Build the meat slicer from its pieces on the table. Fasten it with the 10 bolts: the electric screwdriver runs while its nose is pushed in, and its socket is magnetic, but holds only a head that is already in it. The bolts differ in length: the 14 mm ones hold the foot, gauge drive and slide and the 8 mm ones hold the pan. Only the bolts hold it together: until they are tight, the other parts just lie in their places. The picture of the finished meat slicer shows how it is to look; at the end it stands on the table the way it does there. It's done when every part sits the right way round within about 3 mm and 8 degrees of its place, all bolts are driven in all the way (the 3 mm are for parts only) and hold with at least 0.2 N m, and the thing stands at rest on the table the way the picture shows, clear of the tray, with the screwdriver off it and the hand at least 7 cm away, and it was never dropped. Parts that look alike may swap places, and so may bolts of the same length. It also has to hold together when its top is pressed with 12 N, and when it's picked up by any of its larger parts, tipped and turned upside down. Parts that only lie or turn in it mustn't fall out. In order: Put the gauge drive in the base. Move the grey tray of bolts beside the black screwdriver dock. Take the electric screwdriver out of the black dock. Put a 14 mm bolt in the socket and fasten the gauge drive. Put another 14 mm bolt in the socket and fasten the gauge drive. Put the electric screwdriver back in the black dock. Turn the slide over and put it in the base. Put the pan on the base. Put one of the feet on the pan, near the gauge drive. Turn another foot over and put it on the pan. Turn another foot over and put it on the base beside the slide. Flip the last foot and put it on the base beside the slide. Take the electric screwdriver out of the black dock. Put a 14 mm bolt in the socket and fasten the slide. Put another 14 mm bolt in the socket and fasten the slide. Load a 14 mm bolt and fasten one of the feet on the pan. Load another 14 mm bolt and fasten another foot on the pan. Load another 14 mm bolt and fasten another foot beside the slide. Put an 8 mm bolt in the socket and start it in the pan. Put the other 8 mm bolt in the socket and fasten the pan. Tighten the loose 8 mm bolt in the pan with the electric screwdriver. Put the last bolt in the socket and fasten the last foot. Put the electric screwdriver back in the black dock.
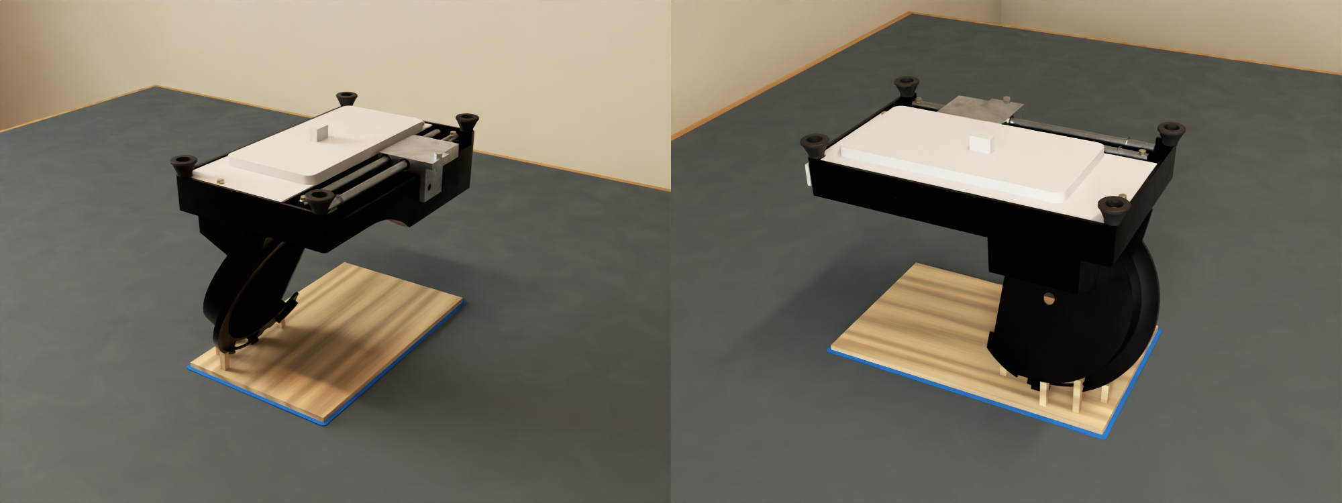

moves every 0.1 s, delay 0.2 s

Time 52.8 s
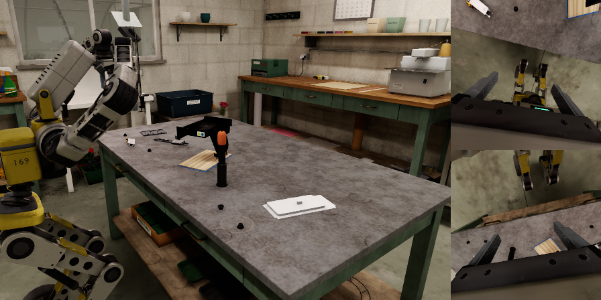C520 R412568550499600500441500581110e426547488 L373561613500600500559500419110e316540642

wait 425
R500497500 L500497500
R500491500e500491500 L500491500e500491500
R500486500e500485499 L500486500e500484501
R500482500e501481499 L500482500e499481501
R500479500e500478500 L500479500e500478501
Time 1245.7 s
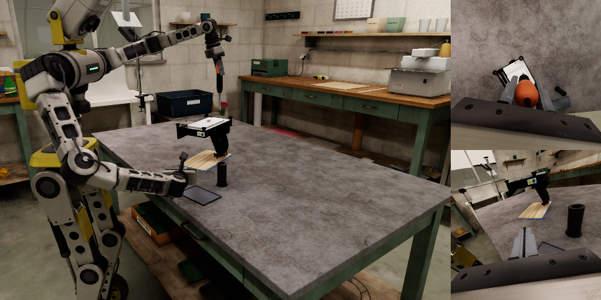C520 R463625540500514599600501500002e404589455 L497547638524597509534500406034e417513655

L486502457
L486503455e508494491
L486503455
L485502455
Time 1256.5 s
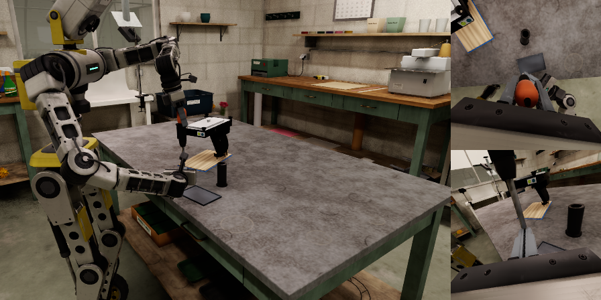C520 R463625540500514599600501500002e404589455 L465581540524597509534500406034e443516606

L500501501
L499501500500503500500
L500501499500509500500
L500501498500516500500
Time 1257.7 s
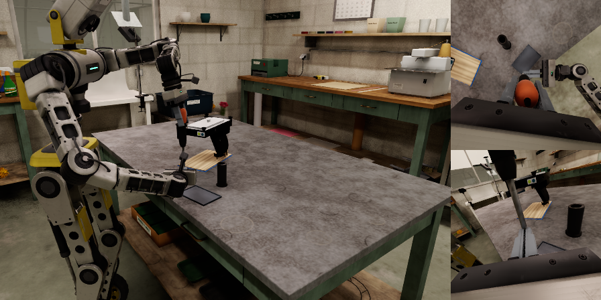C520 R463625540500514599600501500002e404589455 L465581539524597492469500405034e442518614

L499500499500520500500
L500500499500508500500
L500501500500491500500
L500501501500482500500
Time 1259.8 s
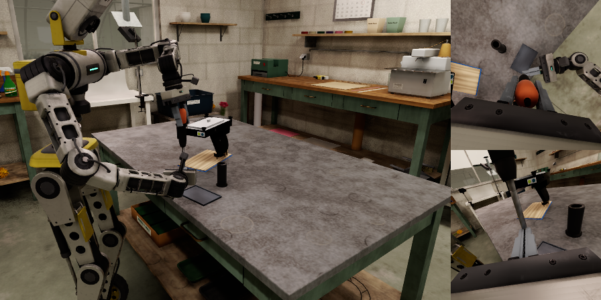C520 R463625540500514599600501500002e404589455 L465581539523597489455500411034e442519616

hold
L500501500500497501500
L500501501500492501500
L500501501500485500500e501495494
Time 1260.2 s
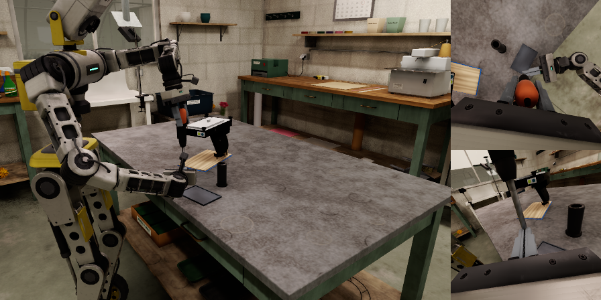C520 R463625540500514599600501500002e404589455 L465581539523597489456500410034e442519616

L500501501500478500500
L500501502500473500500
L500501502500472501500
L500501502500472501500
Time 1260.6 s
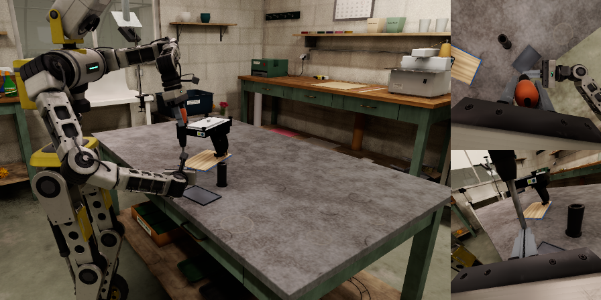C520 R463625540500514599600501500002e404589455 L465581539525597495481500402034e442518613

L500501502500471500500e500497487
L499501502500471500500
L499500502500472500500
L499500502500474500500
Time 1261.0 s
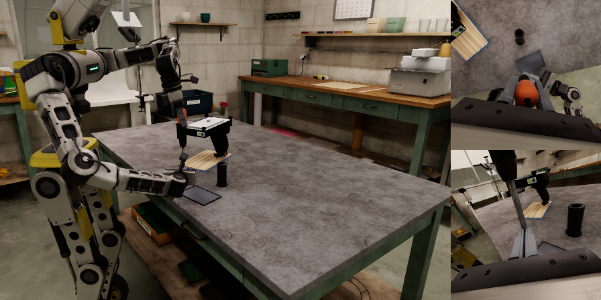C520 R463626540500514599600501500002e404589455 L465582540525597506524500403034e443517608

L499502501500479500500
L499502500500491500500
L500502499500508500500e500498502
L500501499500518500500
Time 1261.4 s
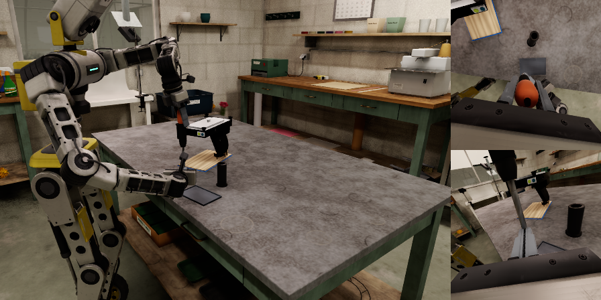C520 R463625540500514599600501500002e404589454 L465582541521597514555500417034e443517604

L500501499500518501500
L500502499500512501500
hold
L499501500500502500500
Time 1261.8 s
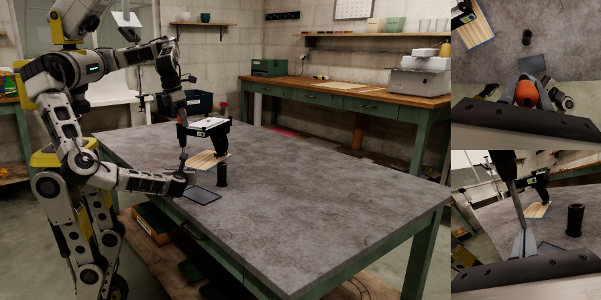C520 R463625540500514599600501500002e404589455 L465582540524597509536500407034e443516605

hold
hold
hold
hold
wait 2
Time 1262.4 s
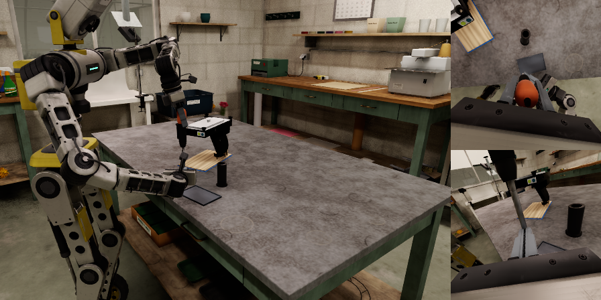C520 R463625540500514599600501500002e404589455 L465582540524597509534500406034e443517606

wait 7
L500501500500504501500
L500501499500509501500
L500501499500517500500
L500501498500524500500
L500501498500528501500
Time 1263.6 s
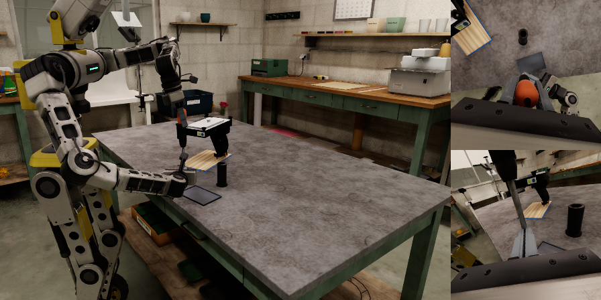C520 R463625540500514599600501500002e404589455 L465582540525597507525500403034e443517607

L500501498500530500500e498501512
L499501498500530500500
L499501497500530500500
L499501497500530500500
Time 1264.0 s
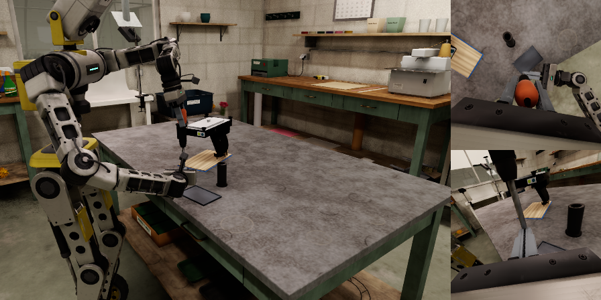C520 R463626540500514599600501500002e404589455 L465582539525597496483500401034e442518612

L499501498500529500500
L499501499500526500500
L499501499500519501500e499502506
L500502500500502501500
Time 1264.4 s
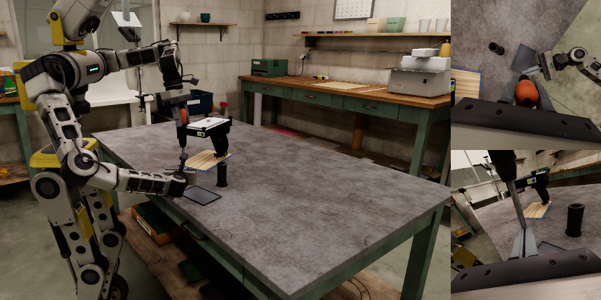C520 R463625540500514599600501500002e404590454 L465582538521597486444501417034e442520616

L500502500500487500500
R500499500 L500501501500483500500
L500501501500485500500
L500501501500491500500
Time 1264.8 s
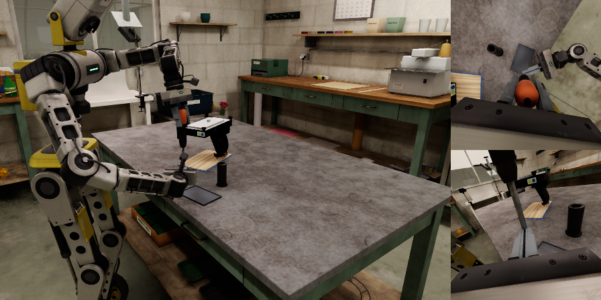C520 R463625540500514599600501500002e404590454 L465582538522597487446500416034e442520617

hold
hold
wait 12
R500499500501500500515
R500499500501500500512
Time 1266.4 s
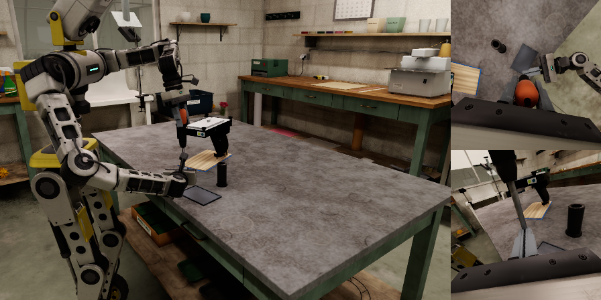C520 R463625540500514599600501500002e404590454 L465582539523597489455500411034e442519615

hold
hold
hold
hold
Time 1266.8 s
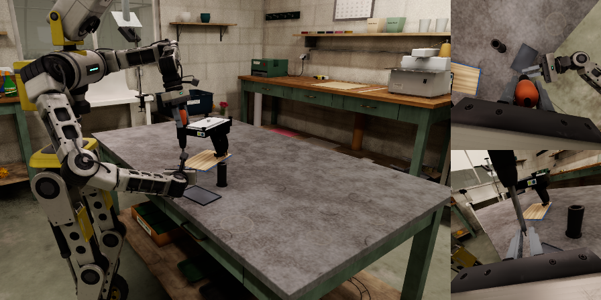C520 R463625540500513599600501500014e404590455 L465583539523597489455500411034e442520615

hold
L500497500
L500495500
L500493500
L499491500
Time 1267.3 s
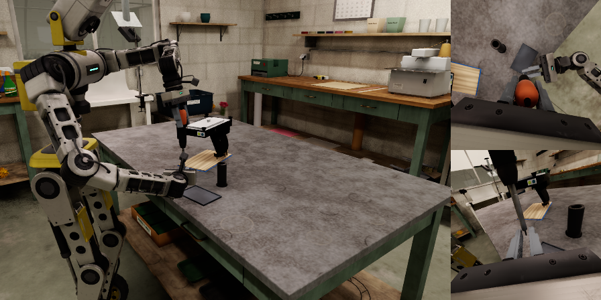C520 R463625540500513599600501500014e404590455 L465582539523597489455500411034e442519615

L499489500
L500488500
L501489500
L500491500
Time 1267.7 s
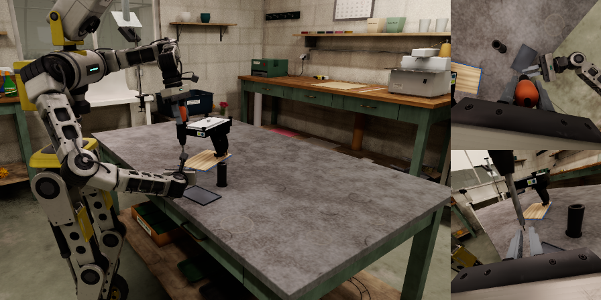C520 R463625540500513599600501500014e404590455 L465579539523597489455500411034e442518616

hold
L500498500
L500499500
hold
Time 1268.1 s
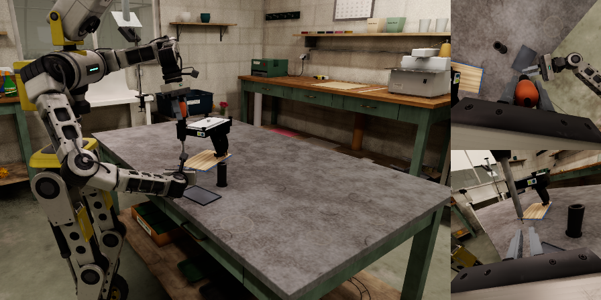C520 R463625540500513599600501500014e404590455 L465575539523597489455500411034e441516616

hold
hold
hold
hold
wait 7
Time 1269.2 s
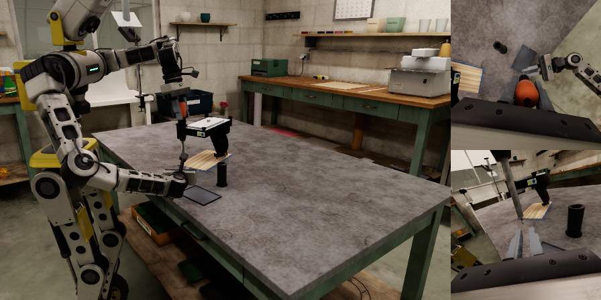C520 R463625540500513599600501500014e404590455 L465576539523597489455500411034e441516616

hold
hold
hold
hold
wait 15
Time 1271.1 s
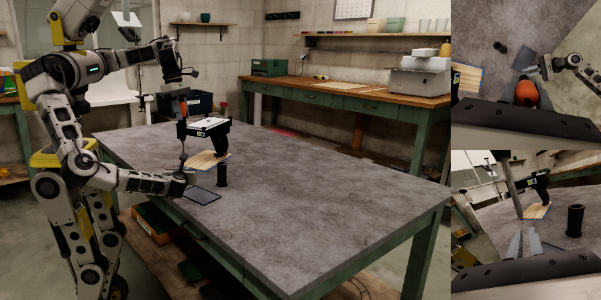C520 R463625540500513599600501500014e404590455 L465575539523597489455500411034e441516616

hold
hold
hold
hold
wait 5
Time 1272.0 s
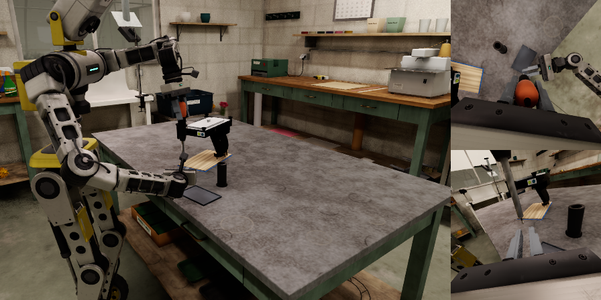C520 R463625540500513599600501500014e404590455 L465575539523597489455500411034e441516616

hold
hold
hold
hold
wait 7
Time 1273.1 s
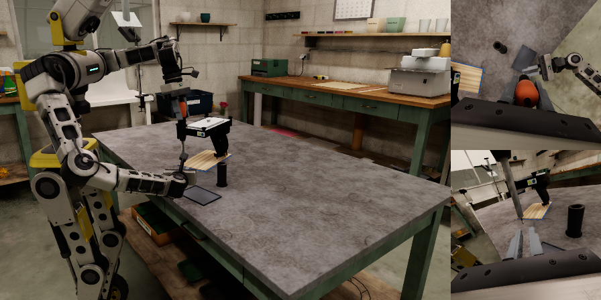C520 R463625540500513599600501500014e404590455 L465575539523597489455500411034e441516616

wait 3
R500500501500500500504
R499498504500501500500 L499495503500498500500
R499494508500502499500 L498490506500497500500
R497490514499504500500 L497482513500494500500e495487511
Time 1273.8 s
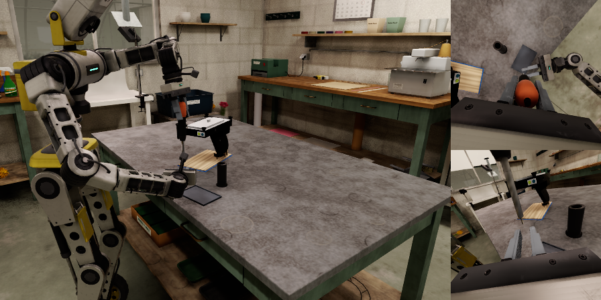C520 R463625540500513599600501499018e404590455 L465575539523597489455500410034e441516616

R495485522499506500505 L497475520500491500500
R492481529499508500500 L496471528500489500500
R490480533500509500505 L494472534500488500500
R490480536500510500500 L493473538500487500500
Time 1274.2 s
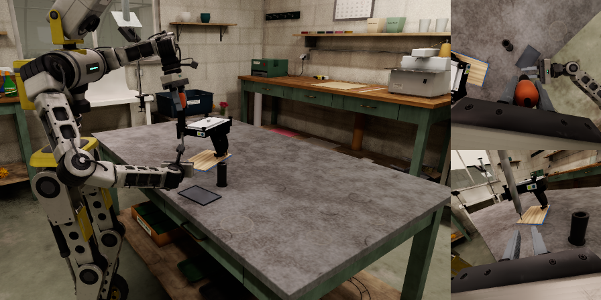C520 R461620548507514599600500492023e402589454 L464567546524597491466500406034e439512620

R489481538499510500504e507499501 L493476541500487500500e480488532
R488483539499510500500 L492479544500487500500
R488485540500510500504 L491483545500487500500
R489485540500510500500e546474513 L491486545500487500500
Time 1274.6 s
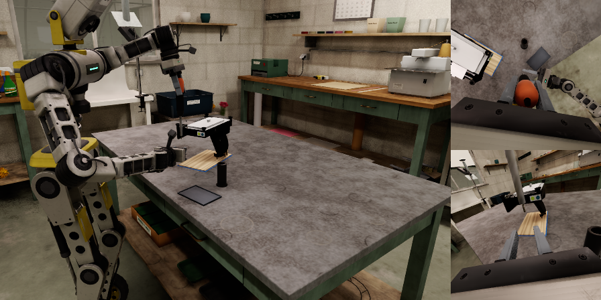C520 R456612564522515596598501478032e402590454 L461556563525597496484500401034e432507634

R490487538500510500500e552469522 L491489545500487500500
R490491536499510501500 L491492545500487500500
R488490537499509501500 L490494546501488501500
R488489538498510500500 L490496546501487501500
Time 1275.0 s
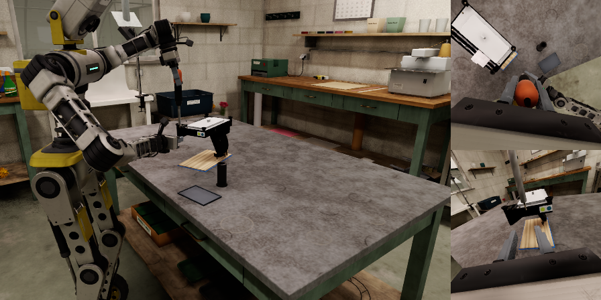C520 R451606582536515592593501463036e419581460 L457550583526597501504499400034e421506649

R488487538499510500505 L490499546500487500500
R489488534499509500500 L491502543500488500500e468512523
R491490529499508500500 L493503538500490500500
R494492520500505500497e500501528 L495502527501492500500
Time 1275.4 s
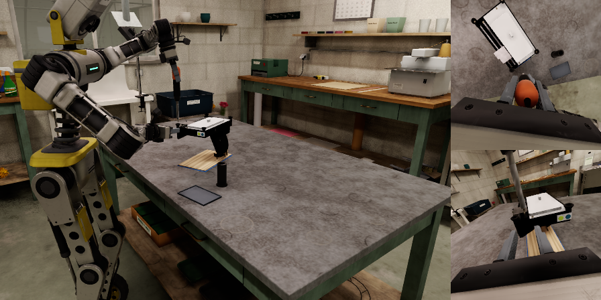C520 R446600599549517586587501450041e428579479 L452550603525597506524500403034e408511661

R496494513500503500500 L497501517501495500500
R499498506500502500500 L499500507500498500500
L500500502
hold
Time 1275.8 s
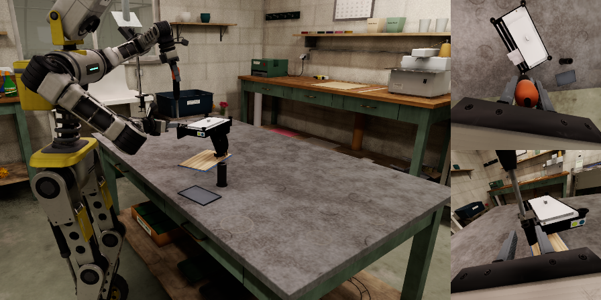C520 R443598607555518582583500444038e428580491 L450551614524597509533500406034e399515667

hold
hold
hold
hold
